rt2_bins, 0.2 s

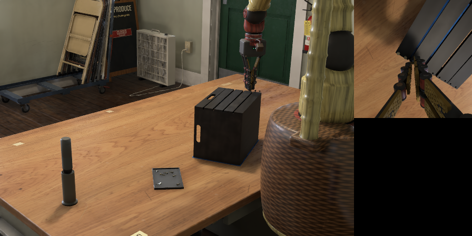R 522 -279 225, 0 0 -100, 53 85 0, 4. Base. Camera -644 1264 778, 67 -66 -34, -70 -72 1

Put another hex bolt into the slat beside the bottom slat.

0 128 129 127 128 128 128 255 128 128 128
